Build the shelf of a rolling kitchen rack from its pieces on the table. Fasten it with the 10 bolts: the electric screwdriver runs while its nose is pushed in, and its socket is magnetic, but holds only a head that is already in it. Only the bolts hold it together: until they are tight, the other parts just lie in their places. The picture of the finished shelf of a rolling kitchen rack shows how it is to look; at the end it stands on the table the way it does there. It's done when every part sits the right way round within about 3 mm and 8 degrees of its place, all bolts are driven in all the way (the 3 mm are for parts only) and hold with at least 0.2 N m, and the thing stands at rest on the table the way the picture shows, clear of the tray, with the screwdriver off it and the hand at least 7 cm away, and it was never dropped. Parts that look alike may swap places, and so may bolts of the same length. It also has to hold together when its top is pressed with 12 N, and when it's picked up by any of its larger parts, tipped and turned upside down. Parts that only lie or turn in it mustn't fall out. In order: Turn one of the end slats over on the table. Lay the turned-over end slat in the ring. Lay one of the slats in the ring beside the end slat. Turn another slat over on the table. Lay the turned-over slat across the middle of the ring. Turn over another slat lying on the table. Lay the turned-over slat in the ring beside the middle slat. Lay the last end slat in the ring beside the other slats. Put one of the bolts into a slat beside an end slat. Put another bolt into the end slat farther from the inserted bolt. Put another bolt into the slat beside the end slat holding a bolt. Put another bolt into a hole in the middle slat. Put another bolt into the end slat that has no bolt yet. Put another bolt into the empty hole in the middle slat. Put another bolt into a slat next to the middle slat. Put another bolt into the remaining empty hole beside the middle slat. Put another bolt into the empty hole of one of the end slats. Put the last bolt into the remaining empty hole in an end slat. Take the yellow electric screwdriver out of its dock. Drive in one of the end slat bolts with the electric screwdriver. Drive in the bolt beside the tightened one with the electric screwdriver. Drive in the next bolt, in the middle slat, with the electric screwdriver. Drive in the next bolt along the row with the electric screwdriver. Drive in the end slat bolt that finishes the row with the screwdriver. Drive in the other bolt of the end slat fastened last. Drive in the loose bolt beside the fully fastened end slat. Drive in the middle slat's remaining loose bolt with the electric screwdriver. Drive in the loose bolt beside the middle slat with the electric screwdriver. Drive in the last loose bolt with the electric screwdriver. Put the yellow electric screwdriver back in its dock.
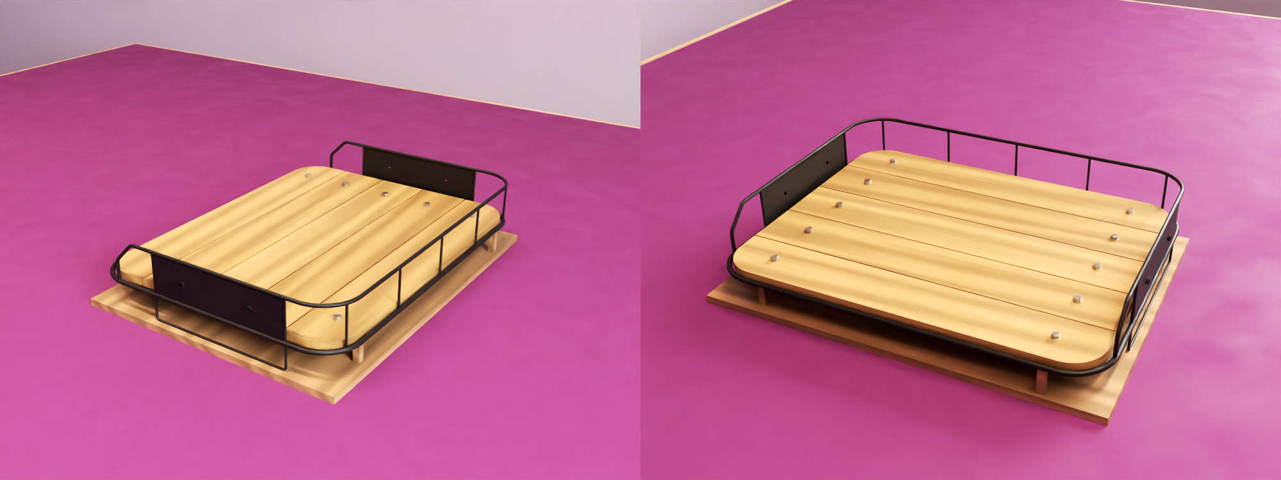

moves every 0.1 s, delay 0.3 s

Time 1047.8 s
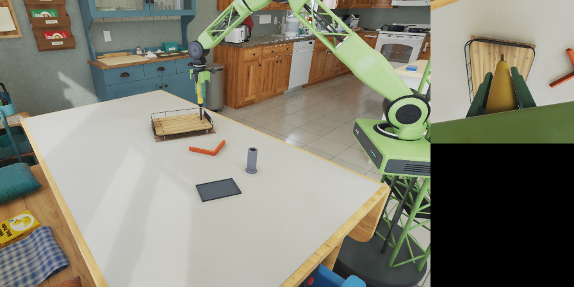C527 R481606595500600500565500424034e568476556

hold
hold
hold
R499506500
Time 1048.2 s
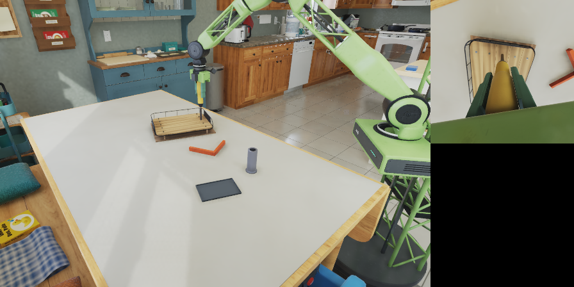C527 R481606595500600500565500424034e568476556

hold
R500506500
hold
R500506500
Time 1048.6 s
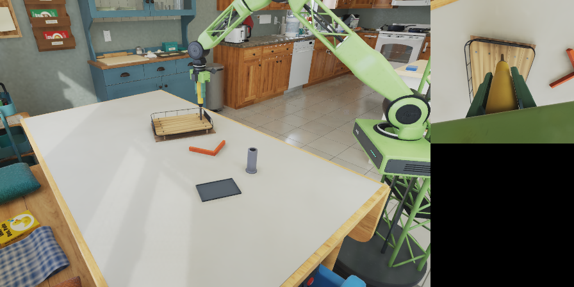C527 R481606595500600500565500424034e567476556

hold
R500507500
hold
hold
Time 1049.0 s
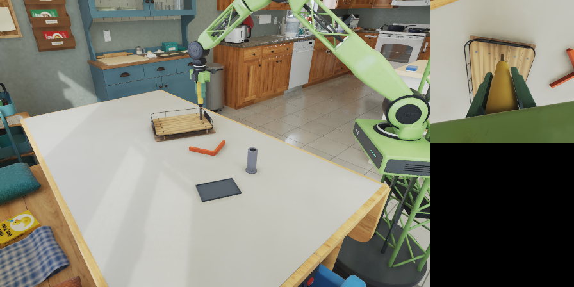C527 R481606595500600500565500424034e567476556

hold
hold
hold
R500506499
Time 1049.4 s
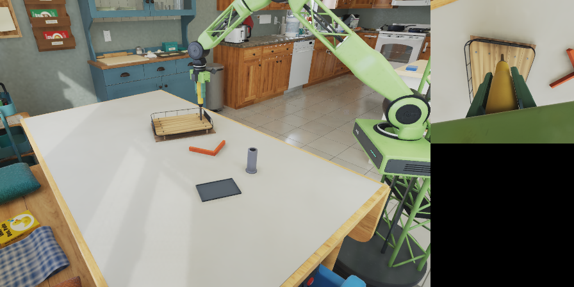C527 R481606595500600500566500425034e567476556

hold
hold
R499507500
hold
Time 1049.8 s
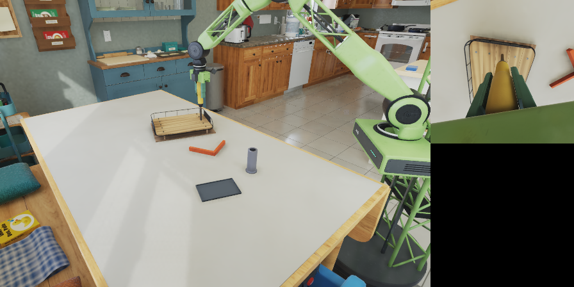C527 R481606595500600500565500424034e567476556

R500506500
hold
hold
hold
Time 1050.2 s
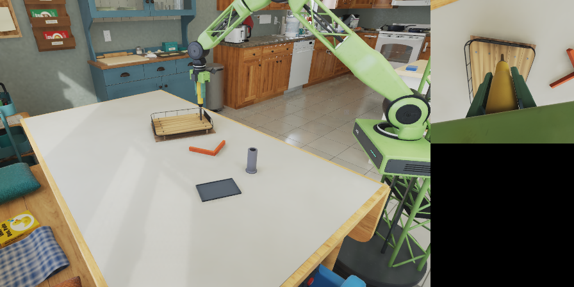C527 R481606594500600500565500424034e567477556

hold
hold
hold
hold
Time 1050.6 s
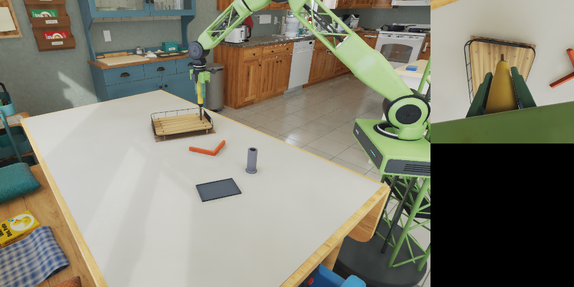C527 R481606594500600500565500424034e567476556

hold
hold
hold
hold
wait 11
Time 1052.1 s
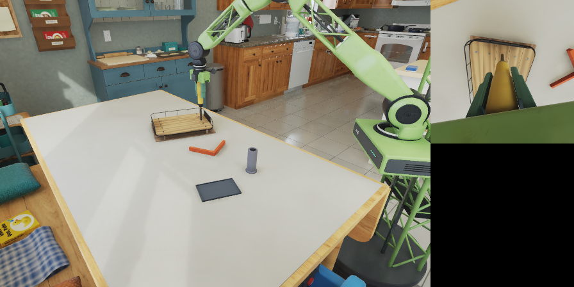C527 R481606595500600500565500424034e567476556

hold
hold
hold
hold
hold
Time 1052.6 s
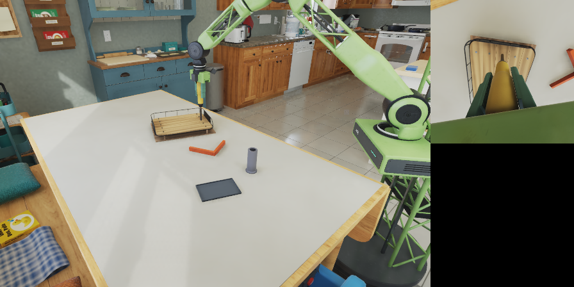C527 R481606594500600500565500424034e567476556

hold
hold
hold
hold
hold
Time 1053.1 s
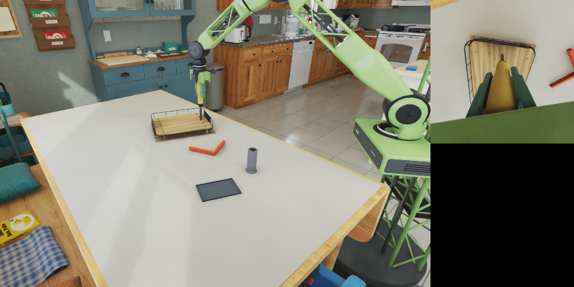C527 R481606594500600500565500424034e567476556

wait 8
R499504500
R499502499
R500497499
R500493499
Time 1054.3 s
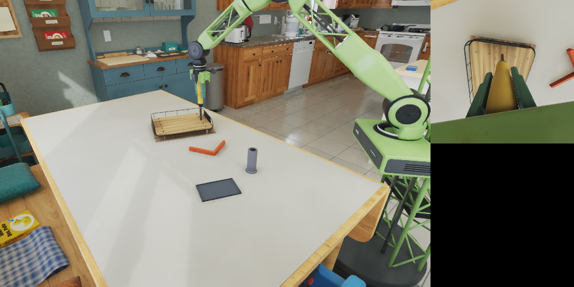C527 R481606595500600500565500424034e567476556

R500491501
R499488504
R497490513
R494495520
